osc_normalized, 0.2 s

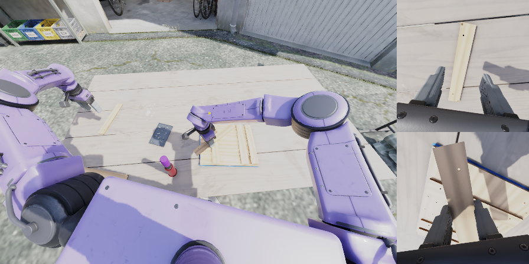R 417 29 858, 1 -26 -97, 69 70 -18, 37. L 451 686 898, -1 0 -100, -4 100 0, 58. Base. Camera 116 16 1464, 49 11 -86, 22 -97 0

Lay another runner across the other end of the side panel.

[0.008, 0.015, -0.026, 0.055, 0.008, 0.215, 0.43, 0.000, 0.000, 0.000, 0.000, 0.000, 0.000, -0.23, 0.000, 0.000, 0.000]
